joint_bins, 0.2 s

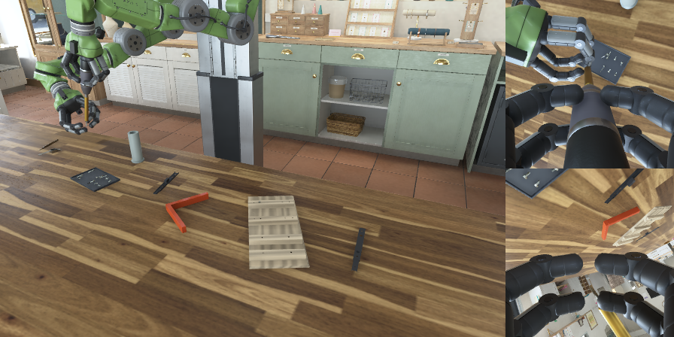R joints 23 -15 77 22 91 -113 -122, 524 -169 186, 22 79 -58, -75 51 41, 8, tips 18 -13 131, 18 12 130, -18 14 131, -18 -12 131. L joints -27 23 73 15 67 -133 2, 536 -116 338, -7 -30 -95, -19 94 -29, 12, tips 18 15 131, 18 -13 131, -18 -12 130, -18 13 131. Torso joints 785. Base. Camera 1277 779 589, -80 -39 -46, -43 90 -1

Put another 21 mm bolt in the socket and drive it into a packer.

122 129 138 114 105 143 188 19 128 128 128 128 128 128 128 129 128 128 128 128 128 120 116 142 122 136 121 0 128 128 128 128 128 128 128 127 128 128 128 128 129 128 128 128
